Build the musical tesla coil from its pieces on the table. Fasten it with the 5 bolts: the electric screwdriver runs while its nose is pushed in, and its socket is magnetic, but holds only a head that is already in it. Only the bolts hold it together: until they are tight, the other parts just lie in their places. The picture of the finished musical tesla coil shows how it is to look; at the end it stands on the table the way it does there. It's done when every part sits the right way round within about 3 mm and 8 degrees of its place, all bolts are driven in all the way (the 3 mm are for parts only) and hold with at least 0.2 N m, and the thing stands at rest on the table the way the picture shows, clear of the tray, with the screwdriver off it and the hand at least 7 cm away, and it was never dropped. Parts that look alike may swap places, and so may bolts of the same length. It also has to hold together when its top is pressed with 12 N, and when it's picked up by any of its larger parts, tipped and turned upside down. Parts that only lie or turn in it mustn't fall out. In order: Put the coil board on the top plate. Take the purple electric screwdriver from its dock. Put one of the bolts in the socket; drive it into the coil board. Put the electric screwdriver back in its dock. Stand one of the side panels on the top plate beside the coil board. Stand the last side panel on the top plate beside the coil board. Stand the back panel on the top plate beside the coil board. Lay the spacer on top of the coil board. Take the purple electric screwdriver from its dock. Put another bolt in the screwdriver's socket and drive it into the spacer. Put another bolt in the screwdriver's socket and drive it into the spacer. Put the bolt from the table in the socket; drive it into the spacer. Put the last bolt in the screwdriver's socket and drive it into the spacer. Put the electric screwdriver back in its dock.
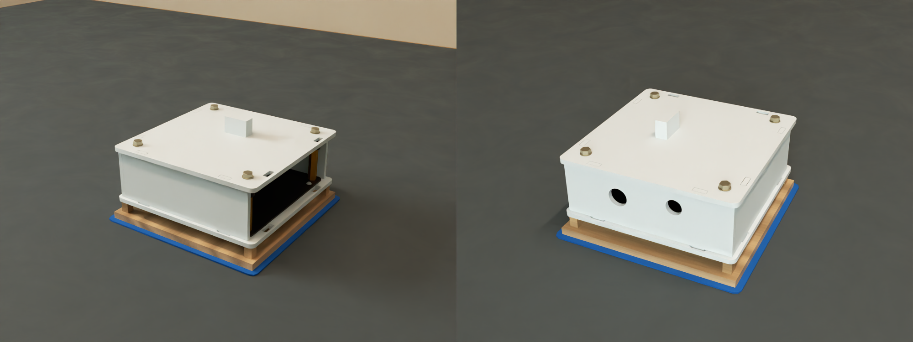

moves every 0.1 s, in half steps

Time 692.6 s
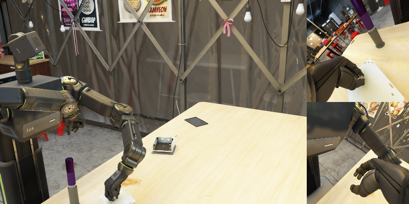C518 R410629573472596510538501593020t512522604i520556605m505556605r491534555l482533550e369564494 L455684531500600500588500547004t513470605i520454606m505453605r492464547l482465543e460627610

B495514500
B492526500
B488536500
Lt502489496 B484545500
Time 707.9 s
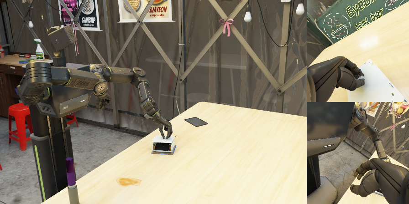C518 R430629643472596510538501593020t512522604i520556605m505556605r491534555l482533550e389565563 L513686674499599483402502520003t513470605i520454606m505453605r492464547l482465543e472617755

L496498498
L497498497
hold
hold
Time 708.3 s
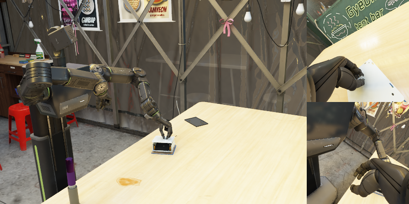C518 R430629643472596510538501593020t512522604i520556605m505556605r491534555l482533550e389565563 L513686674499599483402502520003t513470605i520454606m505453605r492464547l482465543e472617755

L496498498
L497498500
L499498499
L497498500
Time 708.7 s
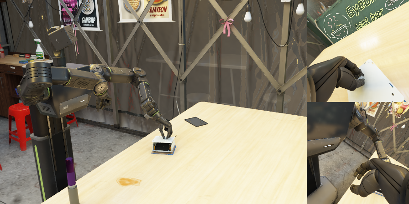C518 R430629643472596510538501593020t512522604i520556605m505556605r491534555l482533550e389565563 L513686673499599483402502520003t513470605i520454606m505453605r492464547l482465543e473617755

hold
L497498500
L499500499
hold
L496500498t500490497
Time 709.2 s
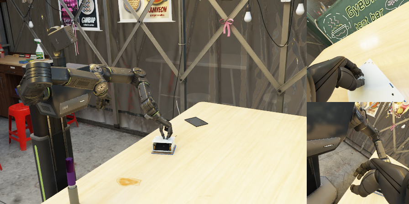C518 R430629643472596510538501593020t512522604i520556605m505556605r491534555l482533550e389565563 L513686673499599483402502520003t513470605i520454606m505453605r492464547l482465543e473617755

L497498497
L499498499
L499496499t501490497
L496498498
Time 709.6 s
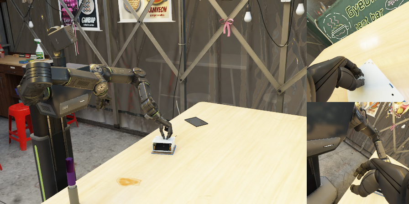C518 R430629643472596510538501593020t512522604i520556605m505556605r491534555l482533550e389565563 L513686673499599483402502520003t513470605i520454606m505453605r492464547l482465543e473617754

L496498498
L499498499
L496496498
hold
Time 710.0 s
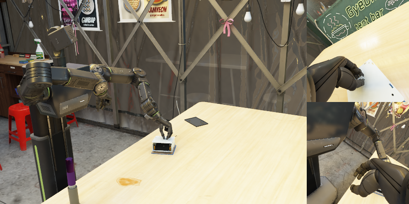C518 R430629643472596510538501593020t512522604i520556605m505556605r491534555l482533550e389565563 L513686673499599483402502520003t513470605i520454606m505453605r492464547l482465543e473617754

L499498499500494500500
L503498500500490500500
L503498500500490500500
L499498501501498499500
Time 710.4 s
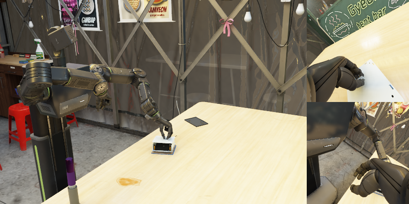C518 R430629643472596510538501593020t512522604i520556605m505556605r491534555l482533550e388565563 L513686673500599483401502515003t513470605i520454606m505453605r492464547l482465543e473618754

L493498501501510499500t502490497
L487498501500520500500
L489500500500518500500
L492500500500510500500
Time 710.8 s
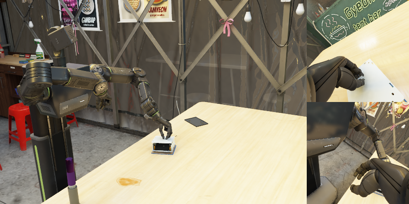C518 R430629643472596510538501593020t512522604i520556605m505556605r491534555l482533550e389565563 L512686673499599484403503523003t513470605i521453606m505453605r492464547l482465543e472617755

L499500499500498500500
L501498499503492500500
hold
L500498500501494499500
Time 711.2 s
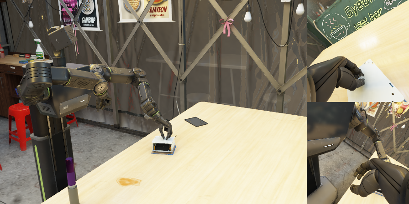C518 R430629643472596510538501593020t512522604i520556605m505556605r491534555l482533550e388565563 L512686673499599485402502521003t513470605i521454606m505453605r492464547l482465543e473617754

hold
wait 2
L497498500500500500500
hold
hold
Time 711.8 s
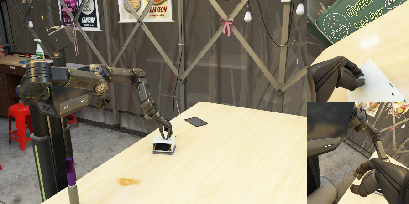C518 R430629643472596510538501593020t512522604i520556605m505556605r491534555l482533550e389565563 L513687673499599485402502520003t513470605i521454606m505453605r492464547l482465543e473617754

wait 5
Lt501490497
L497500497501502501500
L497502497504502502500
L497502497506502500500
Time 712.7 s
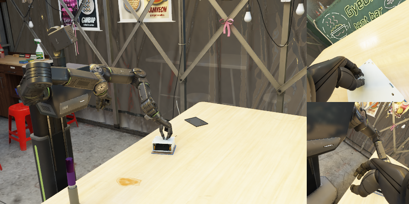C518 R430629643472596510538501593020t512522604i520556605m505556605r491534555l482533550e389565563 L512687673499599486402502521003t513470605i520454606m505453605r492464547l482465543e473618754

L497502497507500499500
L497502497507500499500
L499500499506498497500
L500500497506492497500
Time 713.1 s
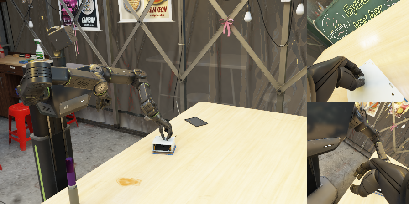C518 R430629643472596510538501593020t512522604i520556605m505556605r491534555l482533550e389565563 L513687673500599489402502520003t513470605i520454606m505453605r492464547l482465543e474618753

L503500497504490499500
hold
L499498499503500500500
L490498501501512499500
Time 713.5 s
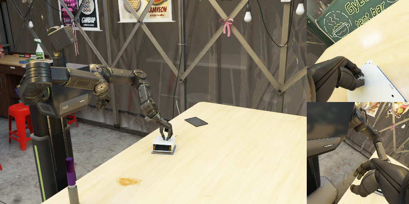C518 R430629643472596510538501593020t512522604i520556605m505556605r491534555l482533550e389565563 L513687673500600491402502517003t513470605i520454606m505453605r492464547l482465543e474619751

L487500501501518499500
L487500501
L494500500501504499500
L501498499501490499500
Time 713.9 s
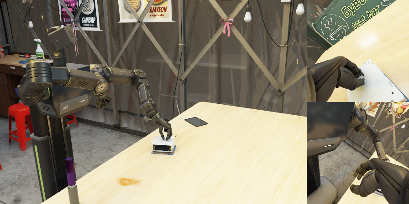C518 R430629643472596510538501593020t512522604i520556605m505556605r491534555l482533550e389565563 L512688673500600492403502523003t513469605i521453606m505453605r492464547l482465543e474619752

L506498497503484500500
L507498499503486500500
L501498499500496500500
L492498500500510500500
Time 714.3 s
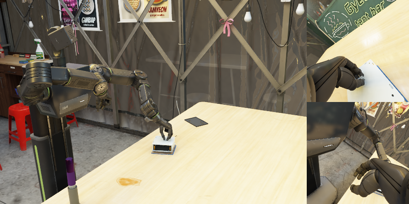C518 R430629643472596510538501593020t512522604i520556605m505556605r491534555l482533550e389565563 L513688673501600493402502518003t513470605i520454606m505453605r492464547l482465543e474620751

L486498500501516499500
L489498500501514499500
L494500500501504499500
L503500500500490500500
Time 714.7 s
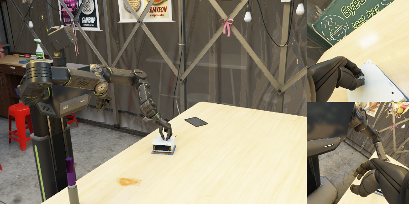C518 R430629643472596510538501593020t512522604i520556605m505556605r491534555l482533550e389565563 L512688673501600493403502524003t513469605i521453606m505453605r492464547l482465543e474619752

L504500499503488500500
L499498499503498500500
L493498498501508499500
L496498498501504499500
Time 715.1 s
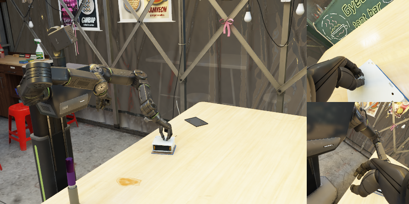C518 R430629643472596510538501593020t512522604i520556605m505556605r491534555l482533550e389565563 L512688673501600494403502522003t513469605i521453606m505453605r492464547l482465543e474620751

L499498499501498499500
L501498499
hold
hold
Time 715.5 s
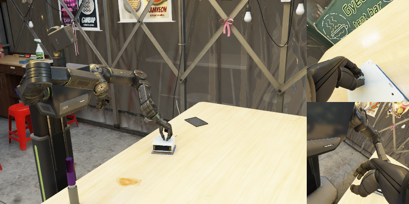C518 R430629643472596510538501593020t512522604i520556605m505556605r491534555l482533550e389565563 L513688673501600495402502521003t513469605i521453606m505453605r492464547l482465543e474620751

L497500500
hold
hold
hold
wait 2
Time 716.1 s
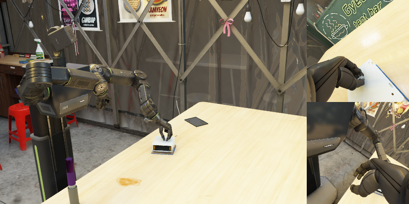C518 R430629643472596510538501593020t512522604i520556605m505556605r491534555l482533550e389565563 L513688673501600495402502521003t513469605i521453606m505453605r492464547l482465543e474620751

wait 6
Lt501491497
Lt500496499i500502499m500502499
Lt500501500i500499500m500499500
Lt500503500i500497500m500497500
Lt500503500i500496500m500497500
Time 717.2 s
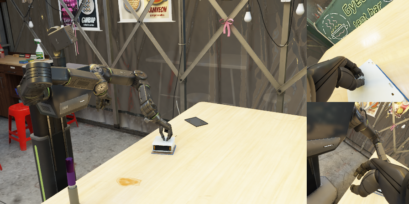C518 R430629643472596510538501593020t512522604i520556605m505556605r491534555l482532550e389565563 L513688673501600495402502521005t513470605i521453606m505452605r492464547l482465543e474620751

Lt500503500i500496500m500497500
Lt500506500i500493500m500494500r500501503l500501503
Lt500507500i499492500m500493500r500502505l500502504
Li499494500m500494500r500502506l500502505
